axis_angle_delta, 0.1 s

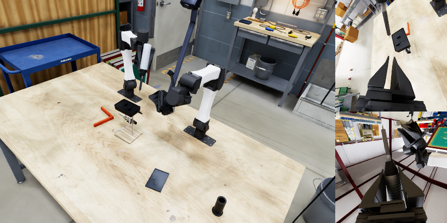R 287 39 409, 67 74 2, -72 66 -20, 36. L 332 140 324, 26 -82 -52, -71 20 -68, 11. Camera 1019 725 921, -65 -46 -60, -63 77 9

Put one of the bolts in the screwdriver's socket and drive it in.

right position: 1.0 -1.7 -2.2; rotation: -0.65 0.76 0.02 7.6; gripper: 2.6
left position: 0.9 0.8 -2.7; rotation: 0.57 -0.69 -0.46 13.3; gripper: 1.2
